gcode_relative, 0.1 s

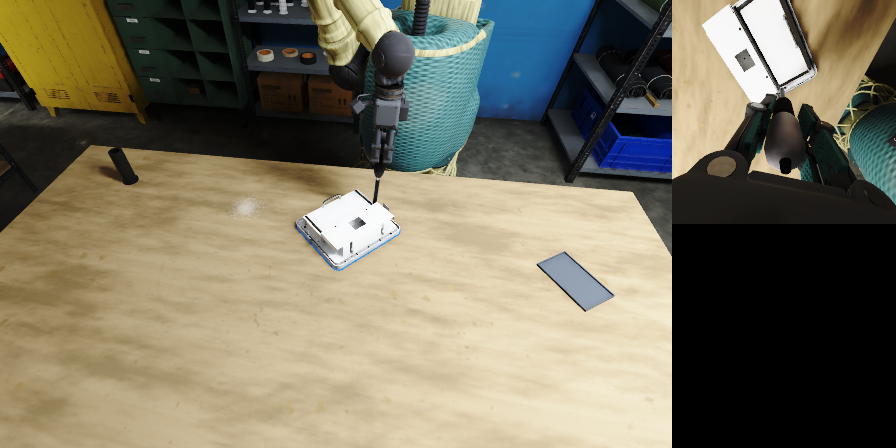R 512 103 212, 3 0 -100, -93 -37 -3, 32. Base. Camera 1216 382 750, -59 -34 -73, -50 87 -1

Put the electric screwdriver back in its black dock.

G91 G1 X0.2 Y0.4 Z1.1 A0.0 B0.0 C0.0 S0.0
